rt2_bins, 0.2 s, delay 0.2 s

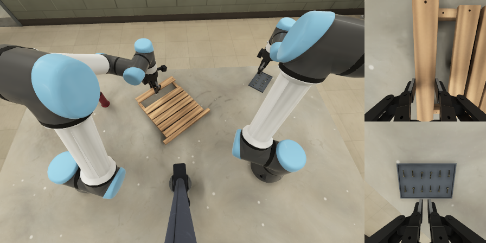R 602 -504 76, 1 0 -100, -77 64 0, 10. L 515 124 63, 0 -1 -100, -80 -60 0, 37. Camera -97 -3 844, 45 -2 -89, -5 -100 0

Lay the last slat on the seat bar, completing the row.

0 128 128 128 128 128 128 226 126 127 125 128 128 128 175
